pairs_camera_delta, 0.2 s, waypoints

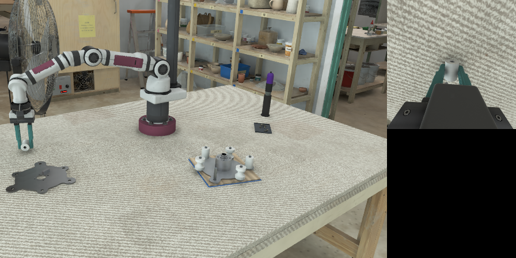R -644 62 1445, -6 92 38, 96 -4 26, 29. Camera 1419, 6 -93 -37

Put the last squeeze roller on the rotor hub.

position x=+23 y=-8 z=-11 rotation rx=+0.1 ry=-1.9 rz=-0.7 grip=-9
